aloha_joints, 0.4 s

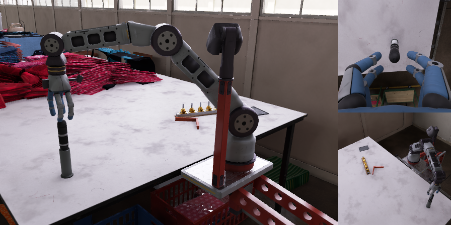R joints -57 39 60 0 81 -119, 683 567 255, 0 0 -100, -100 7 0, 56, tips 18 -36 147, 18 36 147, -18 36 147, -18 -36 147. Torso joints 297. Base. Camera -368 975 635, 71 -63 -33, -66 -75 2
[-0.992, 0.678, 1.044, 0.005, 1.420, -2.077, 0.44, 0.018, -0.036, 0.147, 0.018, 0.036, 0.147, -0.018, 0.036, 0.147, -0.018, -0.036, 0.147, 0.297, 0.000, 0.000, 0.000]

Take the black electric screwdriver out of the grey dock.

[-0.990, 0.691, 1.130, 0.012, 1.319, -2.080, 0.35, 0.018, -0.030, 0.146, 0.018, 0.029, 0.146, -0.018, 0.029, 0.146, -0.018, -0.029, 0.146, 0.297, 0.000, 0.000, 0.000]
